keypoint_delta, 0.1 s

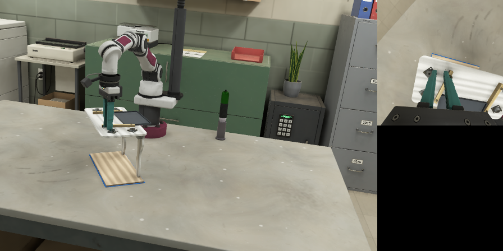R -229 462 1307, 0 100 1, -56 -1 83, 17. Camera 669, 3 32 95, 100 -9 0

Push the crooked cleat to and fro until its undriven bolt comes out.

R498500500497500507505500493
